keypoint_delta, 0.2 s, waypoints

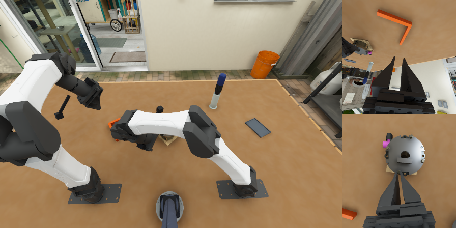R -59 570 389, 31 86 40, 86 -8 -50, 8. L -337 459 445, 38 87 33, -65 -1 76, 21. Camera 1403, 0 75 66, 100 0 0

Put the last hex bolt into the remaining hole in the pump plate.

R500500500488502507514499492 L500500500
